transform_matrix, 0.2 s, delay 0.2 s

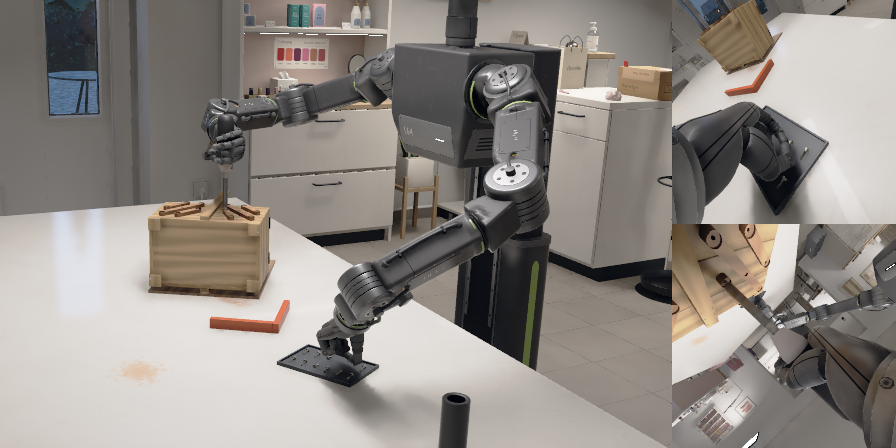R 531 -161 287, 79 61 -12, -62 76 -20, 0, tips 14 41 101, 18 46 104, 4 32 100, -11 40 103, -23 39 91. L 460 306 13, -22 -3 -98, -12 99 0, 0, tips 15 -34 90, 16 -45 91, 6 -37 53, -9 -36 47, -19 -35 43. Base. Camera 1152 1484 622, -47 -84 -26, -88 48 4
right matrix: 0.031 -0.617 0.786 0.531 -0.227 0.762 0.607 -0.161 -0.973 -0.198 -0.117 0.287; gripper: 0.000; thumb: 0.014 0.041 0.101; index: 0.018 0.046 0.104; middle: 0.004 0.032 0.100; ring: -0.011 0.040 0.103; little: -0.023 0.039 0.091
left matrix: -0.969 -0.116 -0.218 0.460 -0.112 0.993 -0.028 0.306 0.220 -0.003 -0.975 0.013; gripper: 0.000; thumb: 0.015 -0.034 0.090; index: 0.016 -0.045 0.091; middle: 0.006 -0.037 0.053; ring: -0.009 -0.036 0.047; little: -0.019 -0.035 0.043
base: 0.000 0.000 0.000

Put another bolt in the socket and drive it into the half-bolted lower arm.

right matrix: 0.028 -0.618 0.786 0.530 -0.230 0.761 0.607 -0.162 -0.973 -0.198 -0.121 0.288; thumb: 0.017 0.055 0.094; index: 0.016 0.030 0.096; middle: 0.004 0.031 0.099; little: -0.023 0.038 0.090
left matrix: -0.969 -0.116 -0.218 0.460 -0.113 0.993 -0.028 0.306 0.220 -0.003 -0.975 0.013; thumb: 0.016 -0.039 0.088; index: 0.017 -0.040 0.089; little: -0.018 -0.035 0.043
